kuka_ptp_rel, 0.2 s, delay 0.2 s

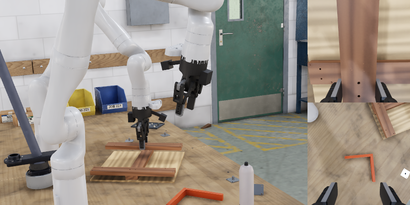R joints -61 22 -56 91 5 85 133, 396 -398 311, -12 24 -96, 79 61 5, 60. L joints 32 36 -10 105 9 40 -16, 403 52 79, -1 0 -100, -50 -86 0, 43. Camera -76 -1509 584, 31 93 -21, 94 -33 -5

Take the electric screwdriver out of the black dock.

R: PTP_REL {A1 -1.64, A2 0.81, A3 3.09, A4 -2.10, A5 1.85, A6 -0.21, A7 -1.71}
R: GRIP(60.9)
L: PTP_REL {A1 0.30, A2 -0.13, A3 0.22, A4 0.19, A5 0.16, A6 -0.18, A7 -0.27}
L: GRIP(33.5)
